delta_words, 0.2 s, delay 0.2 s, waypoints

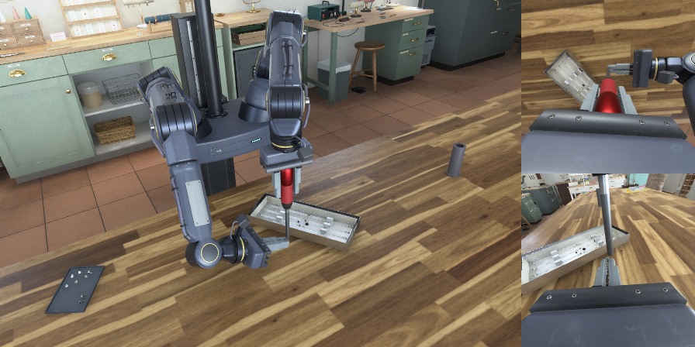R 21 680 742, 84 31 45, 47 0 -88, 2. L 33 514 744, -1 100 2, -95 0 -32, 35. Base. Camera 742, -3 53 85, 100 6 0

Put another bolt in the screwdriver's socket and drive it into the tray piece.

R right 0 close 2 L left 3 down 6 away 5 tipaway 0 close 10 B500499500
